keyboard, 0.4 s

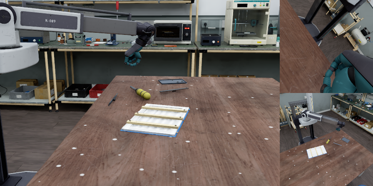R -40 315 1745, 10 99 12, -98 12 -17, 0, tips 18 43 102, 20 54 102, 7 32 72, -8 29 65, -17 31 58. Base. Camera 1165, 0 26 97, 100 0 0

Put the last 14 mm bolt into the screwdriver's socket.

> a4 r2 B -62 0 -0.1
